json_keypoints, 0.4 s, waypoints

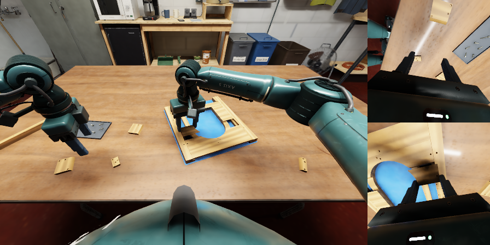R 479 -12 54, -1 0 -100, -33 94 1, 53. L 367 298 102, 1 1 -100, 94 34 1, 68. Base. Head 0 44. Camera 111 0 428, 72 0 -69, 0 -100 0
{"right": {"points": [479.7, -12.5, 173.7, 491.2, -46.5, 53.5, 466.9, 22.6, 53.9]}, "left": {"points": [366.2, 297.4, 222.3, 408.7, 313.2, 102.8, 325.8, 283.6, 101.9]}, "base": [0.0, 0.0, 0.000], "head": [0.001, 0.767]}

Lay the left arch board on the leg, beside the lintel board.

{"right": {"points": [480.7, -13.6, 170.8, 491.9, -46.1, 50.6, 468.5, 20.3, 51.0]}, "base": [0.0, -0.1, 0.000]}
